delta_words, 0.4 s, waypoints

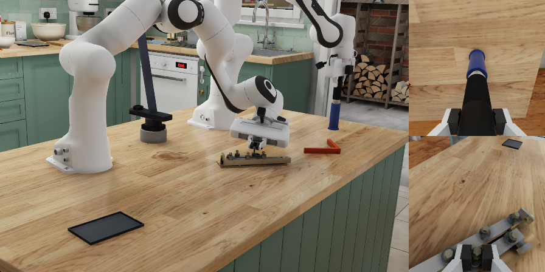R 184 473 1606, -31 42 -86, -95 -9 30, 11. L 575 337 2114, 0 100 0, 65 0 76, 33. Camera 1295, 1 27 96, 100 -3 0

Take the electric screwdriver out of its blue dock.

R down 6 away 2 tipnear 5 tipleft 1 close 11 L right 0 tipaway 0 close 33
